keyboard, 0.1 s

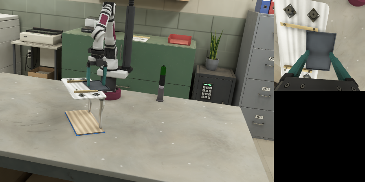R -165 463 1442, 0 100 0, 89 0 46, 70. Camera 669, 3 32 95, 100 -9 0

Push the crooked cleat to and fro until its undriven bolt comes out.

> z10
